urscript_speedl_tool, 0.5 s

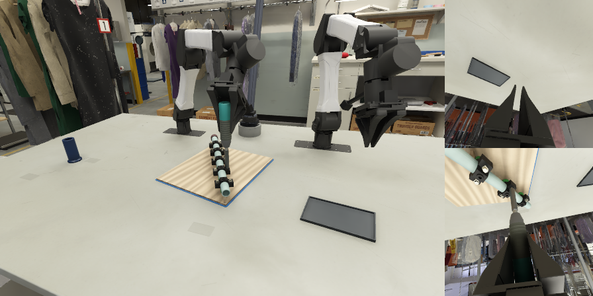R 1 215 611, -29 70 -65, 92 0 -40, 31. L 366 253 564, -2 91 -42, 100 0 -5, 12. Camera 381, -2 41 91, 100 4 0

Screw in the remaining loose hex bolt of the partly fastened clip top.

speedl(in_tool([0.002, 0.000, 0.002, 0.00, 0.00, 0.00]), a=5) # right
rq_move(185) # right
speedl(in_tool([0.000, 0.000, 0.000, 0.00, 0.00, 0.00]), a=5) # left
rq_move(212) # left
